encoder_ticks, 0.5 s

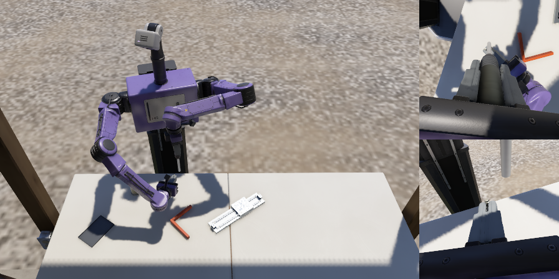R joints 89 16 48 75 23 -100 77, 356 -22 118, -83 45 -33, 46 89 5, 2. L joints 117 25 83 117 -35 -101 32, 350 10 315, 0 1 -100, 100 3 0, 29. Torso joints 770. Base. Camera 1498 -99 1486, -70 16 -70, 24 97 -2
3064,2232,2592,2899,2315,912,2923,2,3382,2333,2995,3377,1655,895,2414,29,770,0,0,2048

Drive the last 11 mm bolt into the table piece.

3044,2204,2598,2875,2361,888,2971,0,3386,2307,2997,3379,1652,914,2431,0,770,0,0,2048
